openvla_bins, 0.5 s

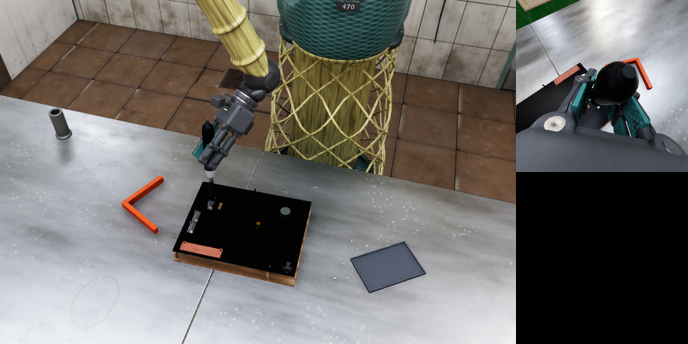R -122 -38 1181, -57 81 11, -41 -40 82, 29. Base. Camera 1762, 0 -69 -73

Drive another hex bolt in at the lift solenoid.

127 121 135 106 128 128 0 128 128 128
